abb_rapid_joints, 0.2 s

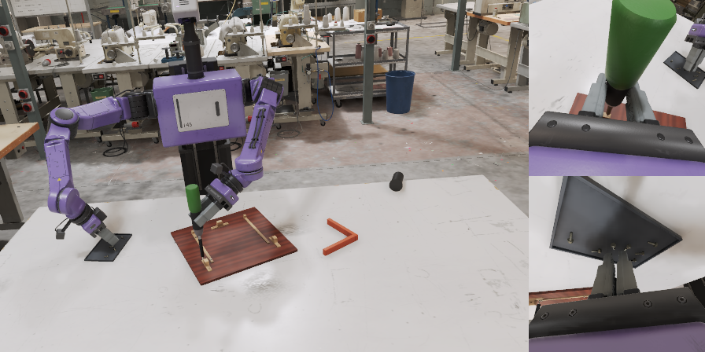R joints 102 55 50 71 113 87 40, 520 -352 790, -19 46 -87, -92 -40 0, 8. L joints 108 -2 29 51 58 -44 93, 698 -75 918, 30 -82 -49, -94 -34 0, 31. Torso joints 676. Base. Camera 1825 -63 1562, -89 15 -43, 20 98 -7
T_ROB_R: MoveAbsJ [101.7,55.1,49.7,71.2,112.8,87.3,39.6], vmax, fine, tool0;
T_ROB_R: g_MoveTo 8.2;
T_ROB_L: MoveAbsJ [107.7,-2.3,28.6,51.1,57.9,-43.8,93.0], vmax, fine, tool0;
T_ROB_L: g_MoveTo 30.7;
Set_torso [676.1];
Set_base [0.0,0.0,0.0];

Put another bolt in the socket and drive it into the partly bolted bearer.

T_ROB_R: MoveAbsJ [101.8,55.3,49.7,71.4,112.7,87.2,39.7], vmax, fine, tool0;
T_ROB_R: g_MoveTo 9.1;
T_ROB_L: MoveAbsJ [107.9,-2.1,28.7,51.5,58.0,-43.7,92.7], vmax, fine, tool0;
T_ROB_L: g_MoveTo 0.0;
